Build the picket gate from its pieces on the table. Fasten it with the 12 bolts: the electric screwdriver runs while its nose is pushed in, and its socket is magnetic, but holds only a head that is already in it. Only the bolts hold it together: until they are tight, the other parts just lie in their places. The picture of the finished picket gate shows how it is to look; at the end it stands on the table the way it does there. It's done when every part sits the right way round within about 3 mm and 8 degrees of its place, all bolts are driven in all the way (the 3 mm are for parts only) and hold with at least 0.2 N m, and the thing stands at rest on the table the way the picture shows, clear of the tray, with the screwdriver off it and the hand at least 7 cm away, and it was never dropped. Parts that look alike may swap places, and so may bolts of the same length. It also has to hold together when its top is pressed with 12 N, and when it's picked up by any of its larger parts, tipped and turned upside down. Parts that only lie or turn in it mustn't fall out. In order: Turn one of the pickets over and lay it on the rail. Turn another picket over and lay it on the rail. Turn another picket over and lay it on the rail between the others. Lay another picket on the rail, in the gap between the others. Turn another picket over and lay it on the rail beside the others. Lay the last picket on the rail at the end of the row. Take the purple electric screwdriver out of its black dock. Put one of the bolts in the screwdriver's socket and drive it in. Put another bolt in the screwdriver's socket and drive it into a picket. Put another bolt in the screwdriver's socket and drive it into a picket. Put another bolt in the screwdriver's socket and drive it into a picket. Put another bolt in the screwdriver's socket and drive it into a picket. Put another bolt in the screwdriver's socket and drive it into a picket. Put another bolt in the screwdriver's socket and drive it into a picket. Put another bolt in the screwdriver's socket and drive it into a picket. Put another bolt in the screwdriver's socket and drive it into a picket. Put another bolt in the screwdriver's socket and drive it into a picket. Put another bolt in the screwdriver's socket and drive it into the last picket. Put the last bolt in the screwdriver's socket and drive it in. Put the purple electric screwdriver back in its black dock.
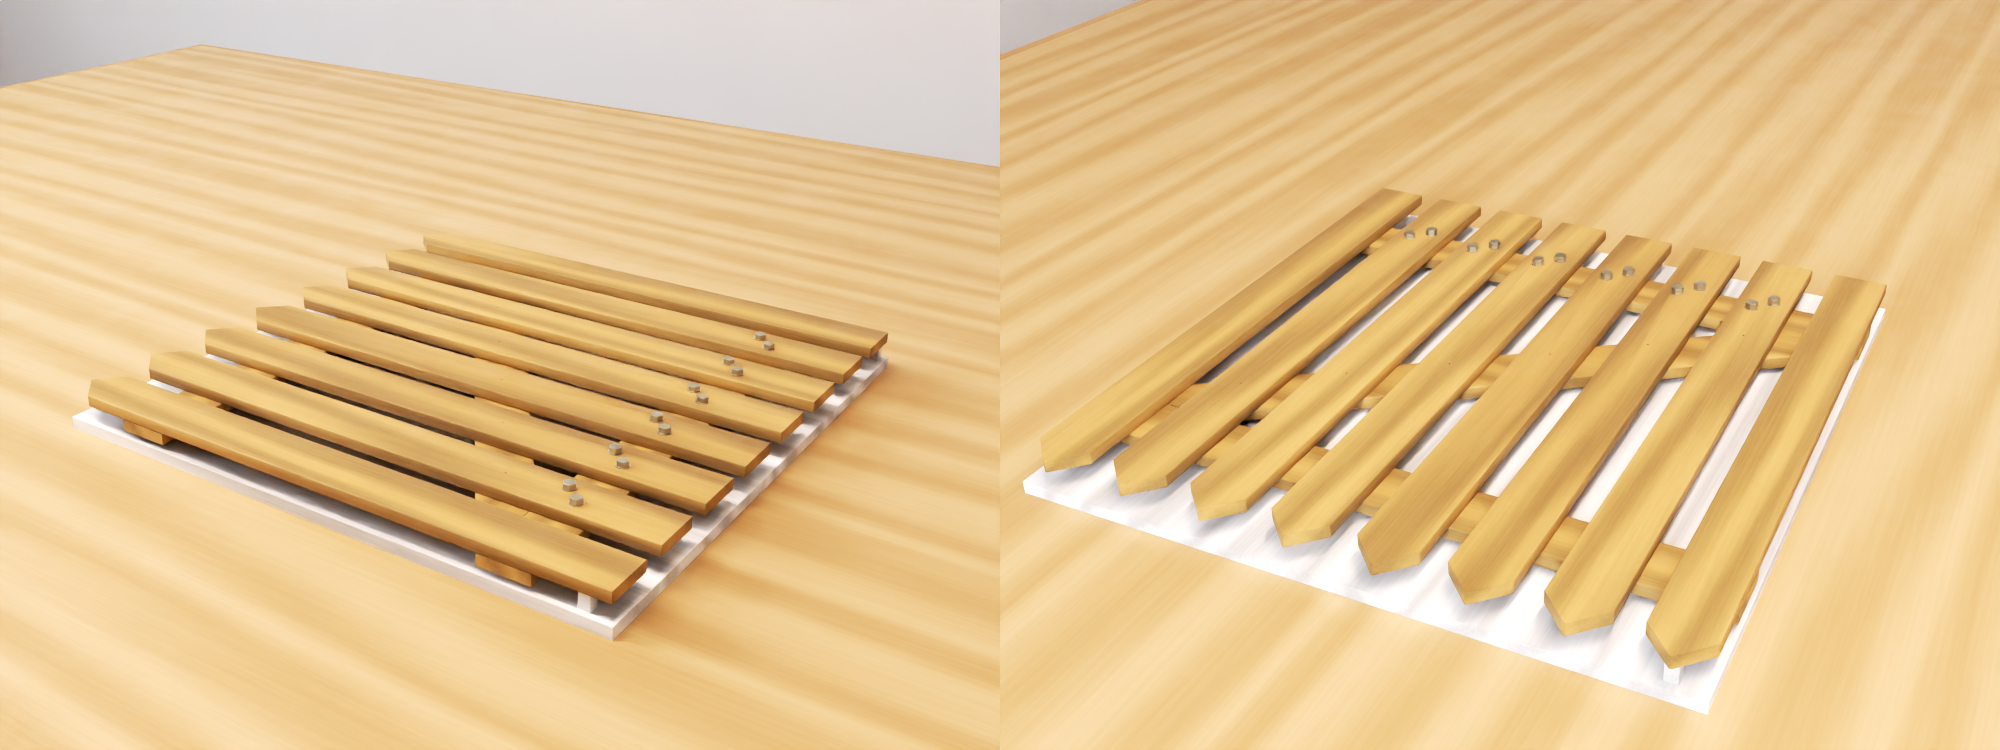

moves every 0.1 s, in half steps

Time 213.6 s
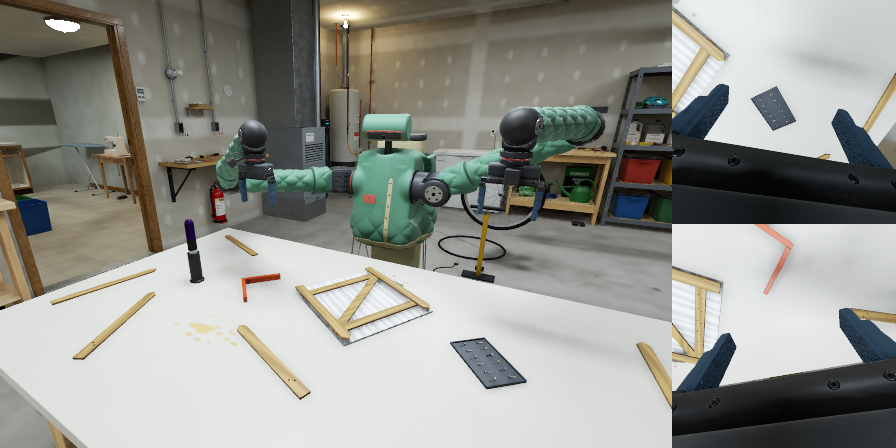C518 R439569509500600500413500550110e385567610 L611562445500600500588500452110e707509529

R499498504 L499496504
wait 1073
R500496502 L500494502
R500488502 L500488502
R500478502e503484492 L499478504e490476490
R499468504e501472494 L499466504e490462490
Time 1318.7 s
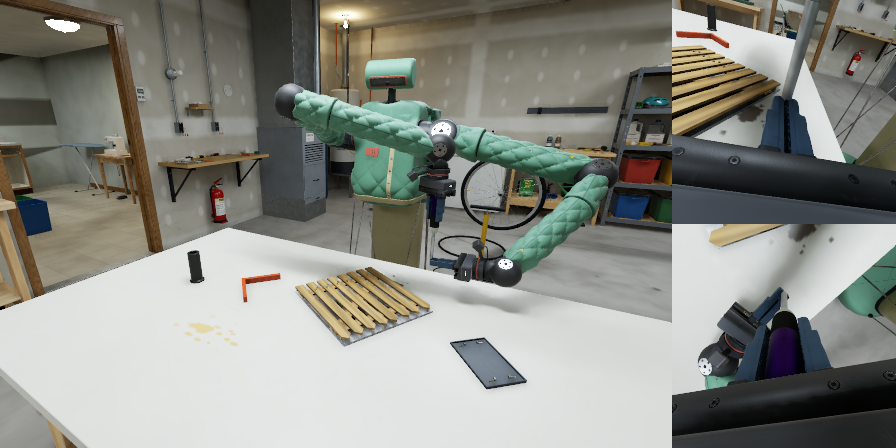C518 R580578492501600500455500589030e467489538 L581614493414506550550499586003e721547523

L500494502500498502506
hold
L500494502502500500500
R500498502 L499498504502500500496
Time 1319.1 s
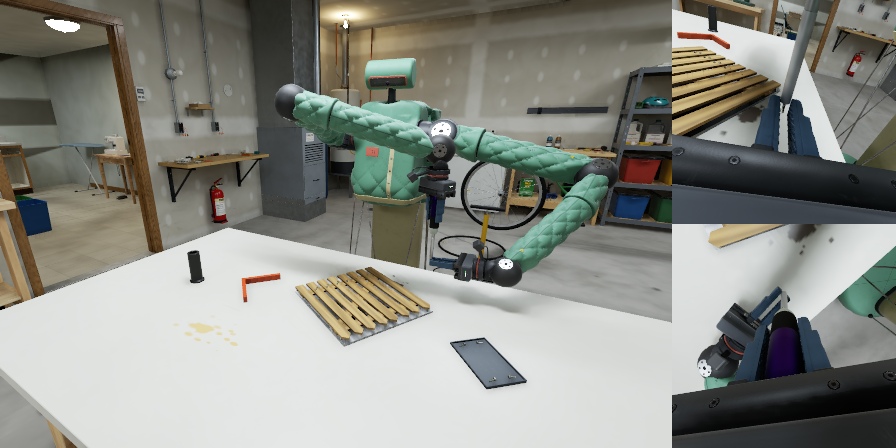C518 R580579492500600500455500590030e467489538 L581613493414505550550499587010e722547523

R499492504 L499496504500500500497
R499486504 L500496502
R500478502 L504498501500500500497
R497470504 L509498495
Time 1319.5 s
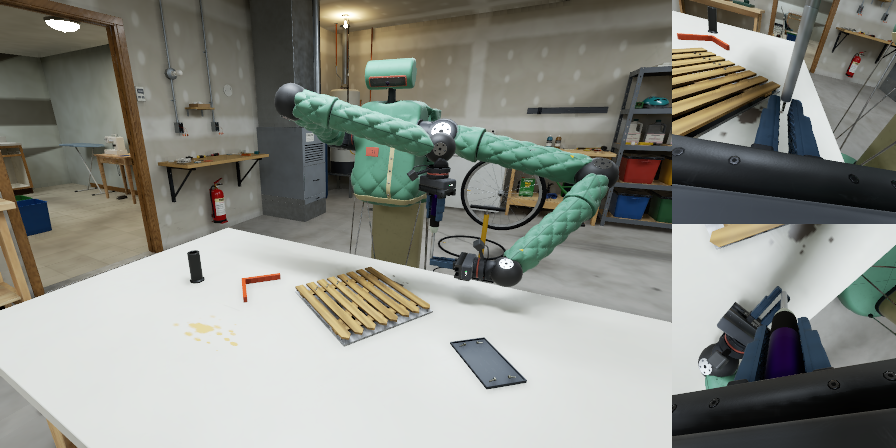C518 R580577492501600500455501589030e467488538 L582613493414505550550499587010e722547523

R491462503 L516500489499500496500
R479462504 L519498475498500487500
R461470505 L517494458500498476500
R438478505 L515494440499496461500
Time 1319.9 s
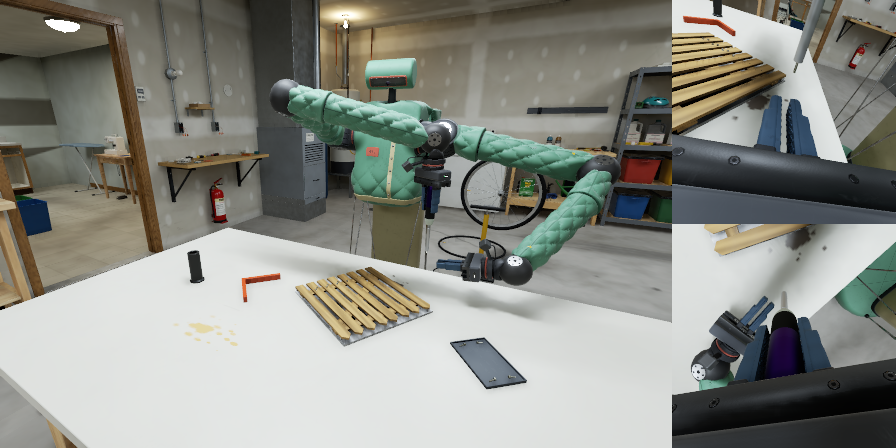C518 R576571492501600500455500590030e462485541 L585613487414513550549494587007e722544523

R418488506e443500525 L512496421497492447500
R406496506 L510498410495490438500
R399502507 L511500402494486432500
R402508505 L509506400494482430500
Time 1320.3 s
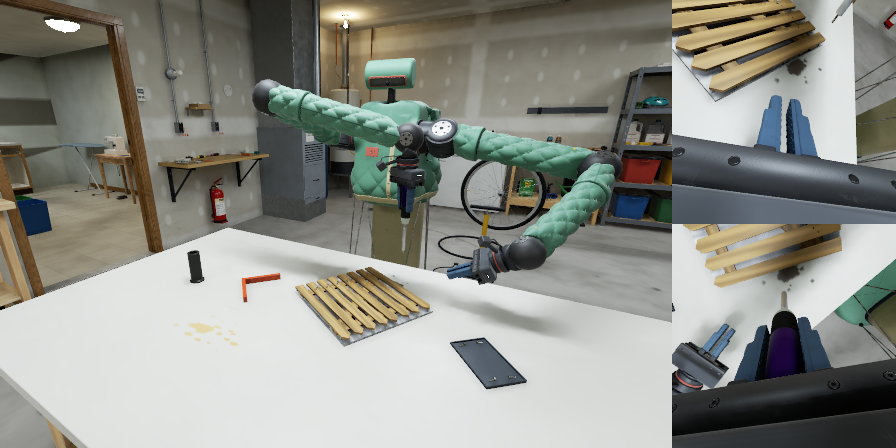C518 R557571493501600500455500590030e446484548 L587613468425549543537478590007e720541520

R402516505500500500500e433518533 L512512395492478430500
R406524504 L514518397487474433503
R404528506 L514520395485472432500
R403532507 L516526397483470434500
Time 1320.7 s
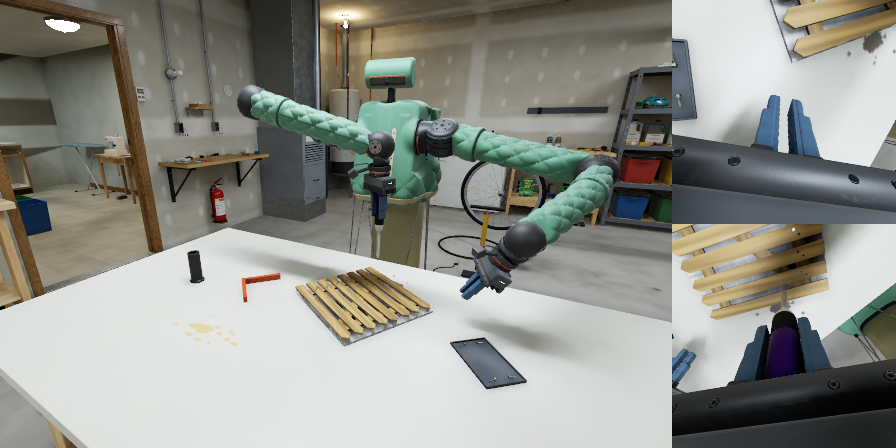C518 R534577493501600500455500590030e431488557 L590618442456587525503474597010e711543510

R404534506e445528537 L516530397479468435500
R411540507 L517534405478470441500e422522438
R424542505 L513538423480474452500
R438542503 L512536441482480462500
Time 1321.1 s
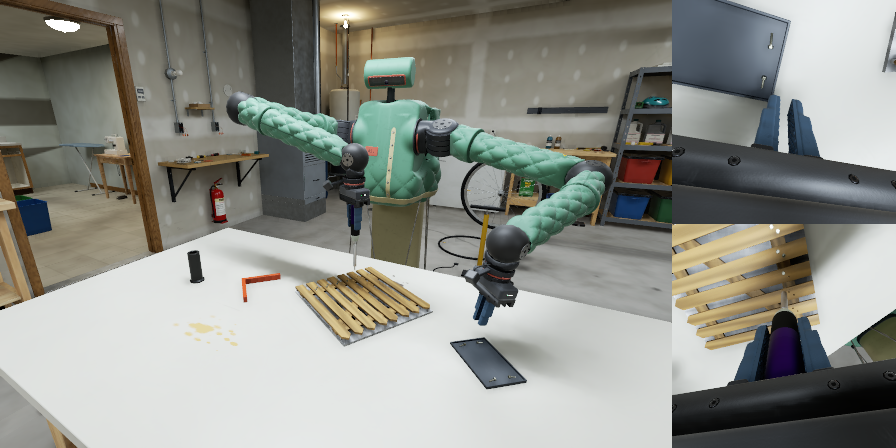C518 R516587493501600500455500589030e419492565 L593626423490599505475493597010e698546499

R457538505 L508536465488486474500
R475524504 L503526482493492484500
R489512504 L501516496
R497506506 L501506504
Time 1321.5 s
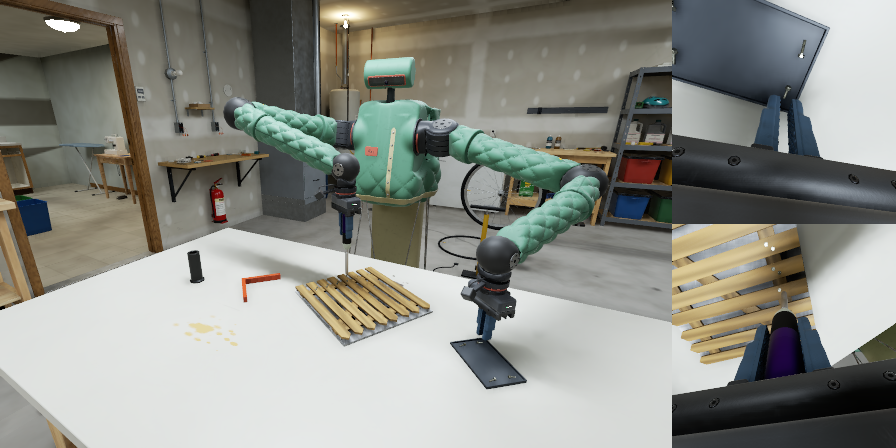C518 R511593494501600500455500590030e415497568 L594631418499600500470499595010e693549496

R499500504 L501500504
L499498504
hold
hold
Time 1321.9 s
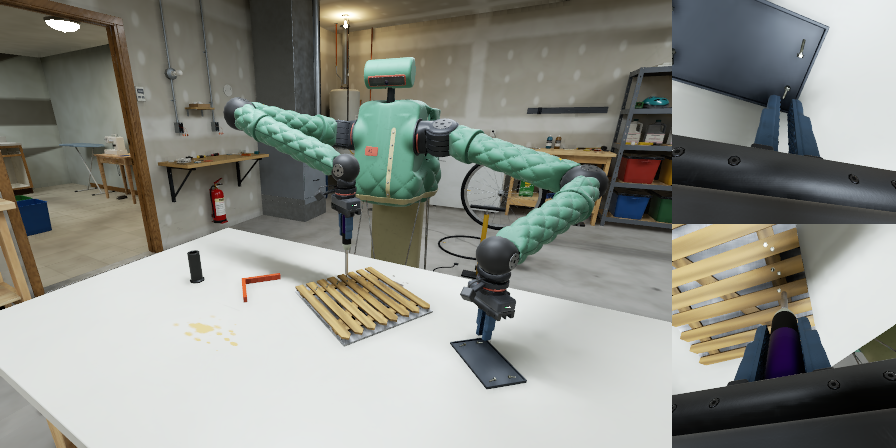C518 R511593494501600500455500590030e415497568 L594632419499600500470500595010e692549495

hold
hold
hold
hold
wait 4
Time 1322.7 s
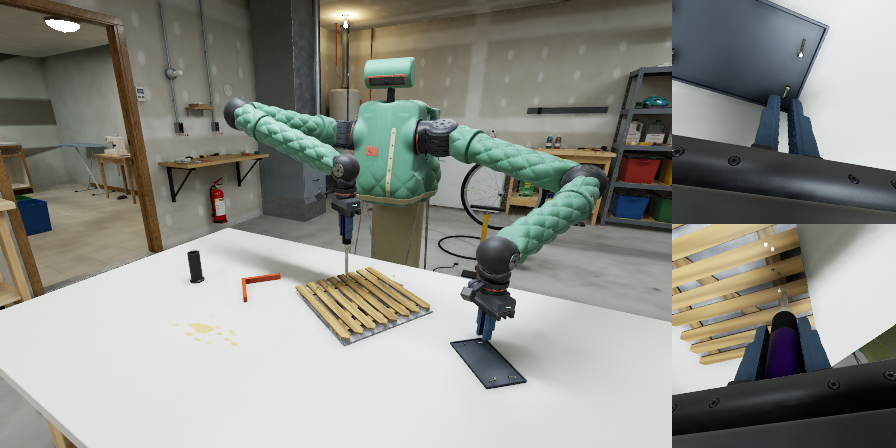C518 R511593494501600500455500590030e415497568 L594632419499600500470499595010e693549496

hold
hold
hold
hold
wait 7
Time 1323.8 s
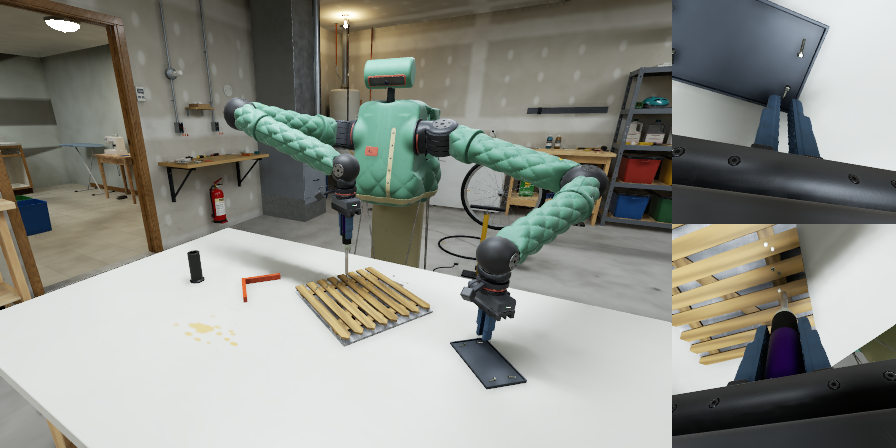C518 R511593494501600500455500590030e415497568 L594632419499600500470499595010e693549496

hold
hold
hold
hold
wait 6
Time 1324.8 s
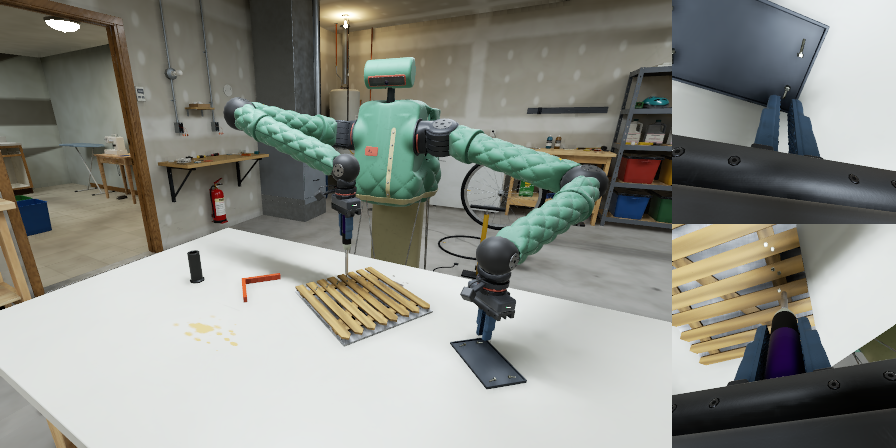C518 R511593494501600500455500590030e415497568 L594632419499600500470499595010e693549496

hold
hold
hold
hold
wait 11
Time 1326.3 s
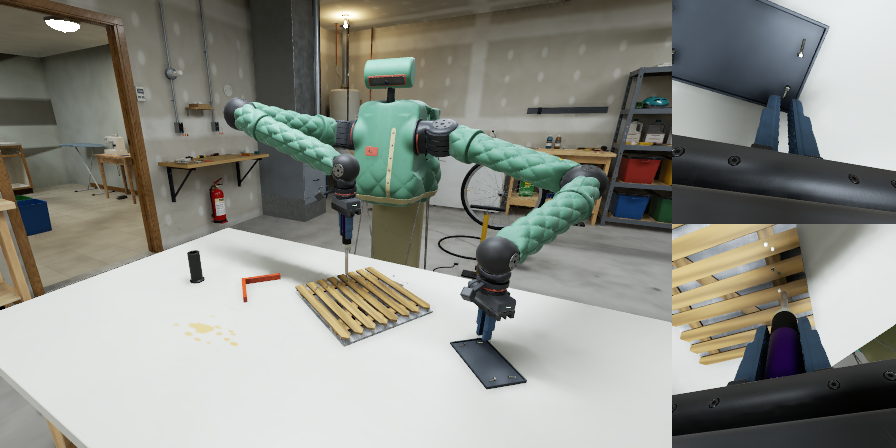C518 R511593494501600500455500590030e415497568 L594632419499600500470499595010e693549496

hold
hold
hold
hold
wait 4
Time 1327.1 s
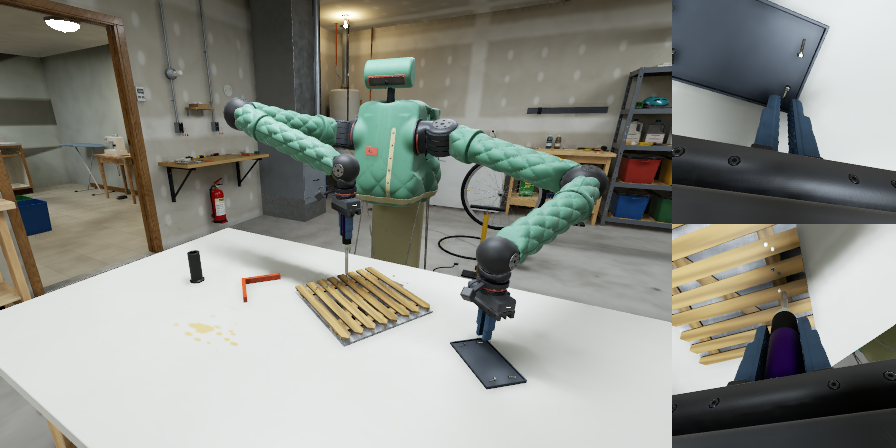C518 R511593494501600500455500590030e415497568 L594632419499600500470499595010e693549496

hold
hold
hold
hold
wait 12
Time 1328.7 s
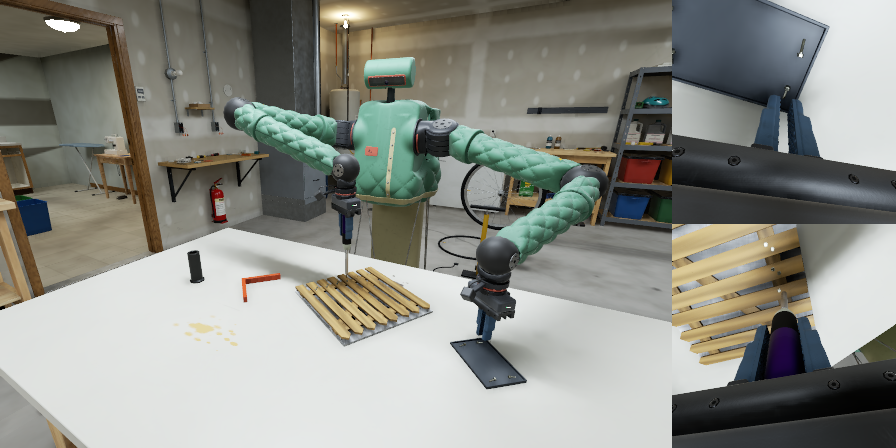C518 R511593494501600500455500590030e415497568 L594632419499600500470499595010e693549496

hold
hold
hold
hold
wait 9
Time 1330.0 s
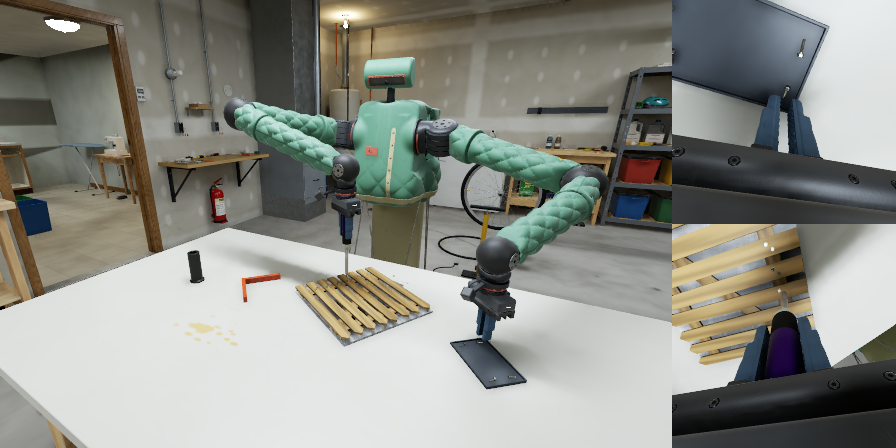C518 R511593494501600500455500590030e415497568 L594632419499600500470499595010e693549496

hold
hold
hold
hold
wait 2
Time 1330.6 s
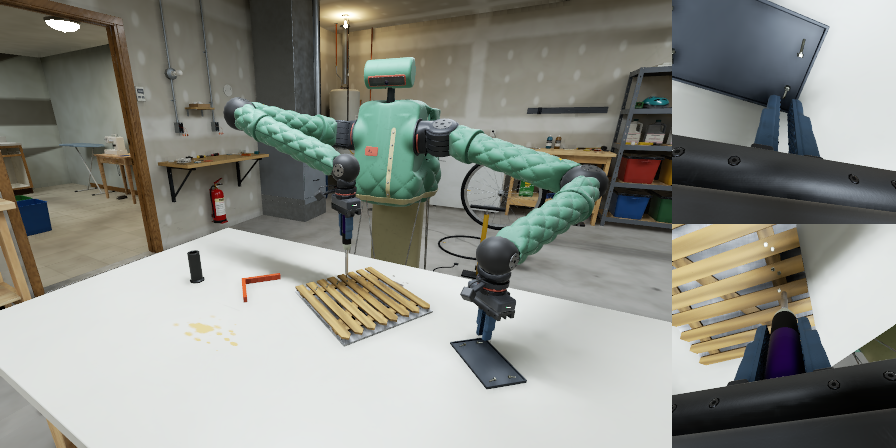C518 R511593494501600500455500590030e415497568 L594632419499600500470499595010e693549496

hold
hold
hold
hold
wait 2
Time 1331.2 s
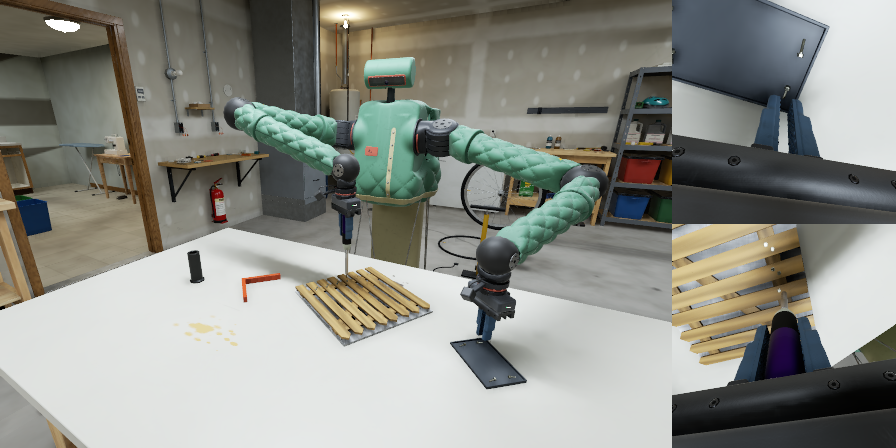C518 R511593494501600500455500590030e415497568 L594632419499600500470499595010e693549496

hold
hold
hold
hold
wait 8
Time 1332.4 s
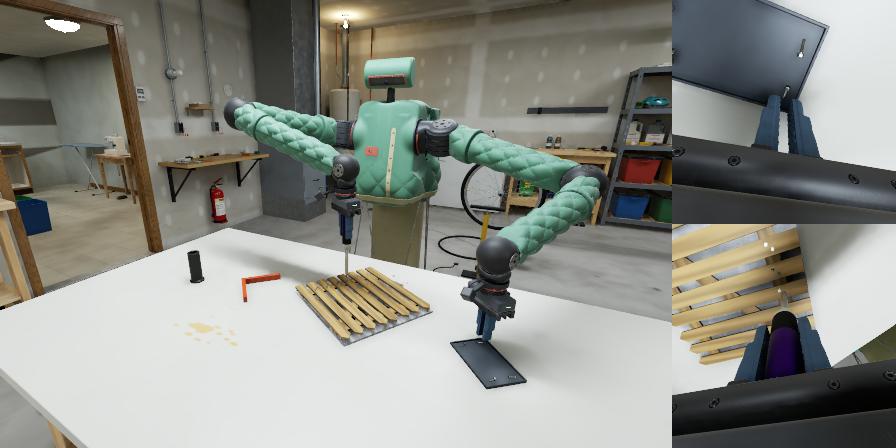C518 R511593494501600500455500590030e415497568 L594632419499600500470499595010e693549496

hold
hold
hold
hold
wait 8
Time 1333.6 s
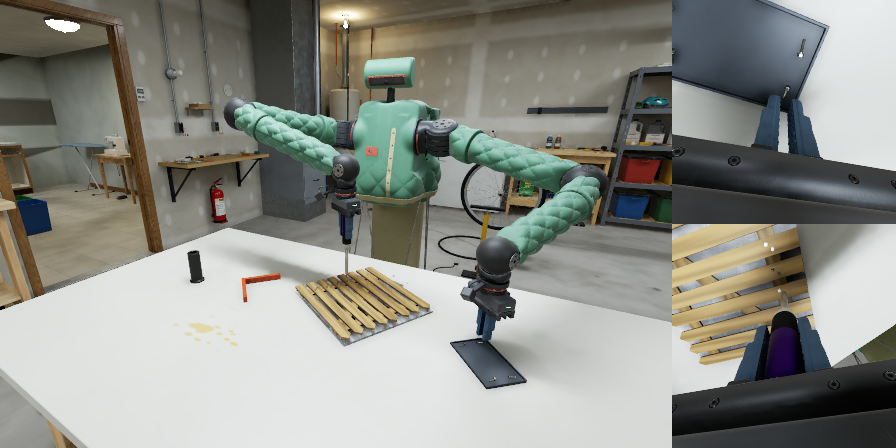C518 R511593494501600500455500590030e415497568 L594632419499600500470499595010e693549496

hold
hold
hold
hold
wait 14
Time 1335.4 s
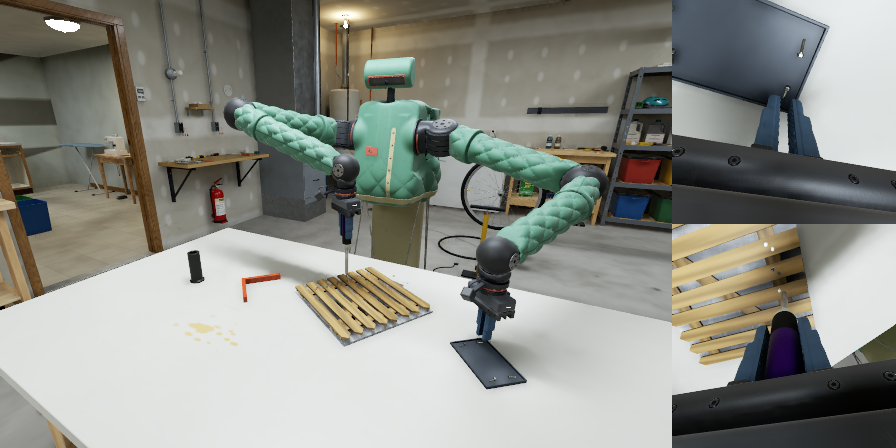C518 R511593494501600500455500590030e415497568 L594632419499600500470499595010e693549496

hold
hold
hold
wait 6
R501498504 L498498502504502501500
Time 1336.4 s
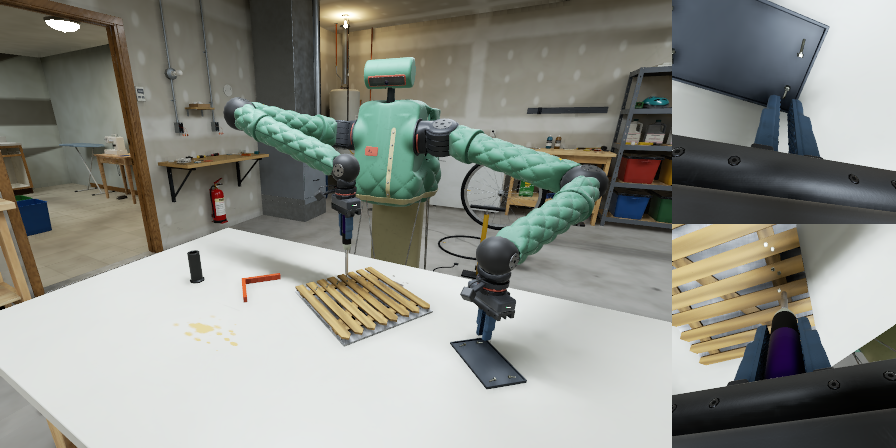C518 R511593494501600500455500590030e415497568 L594632419499600501470499596010e693549496

R503500505 L496500501508506501500
R505502505 L494504501512510502500
R507502505 L492504501514512502500
R505502507 L492504501512510502500
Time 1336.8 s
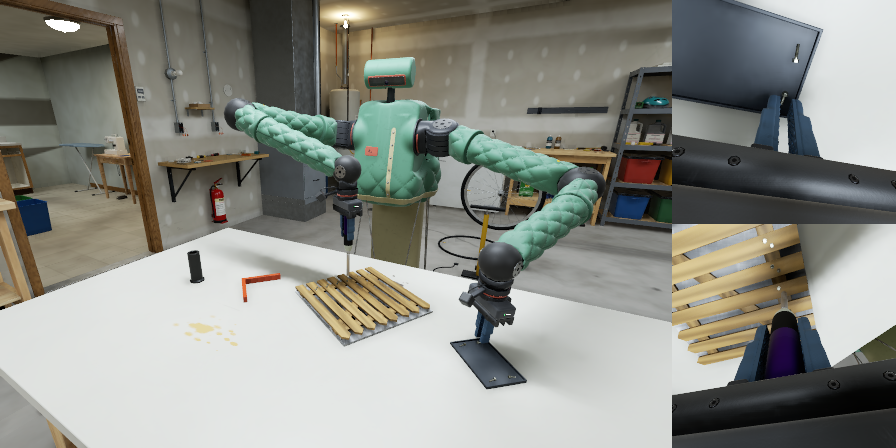C518 R512595494501600500455500589030e416498567 L593633418498600510477490597010e690550494

R501502506 L496504501508508501500
R499500504 L500504502506504501500
R499500504 L500506502
R500500502 L499504504
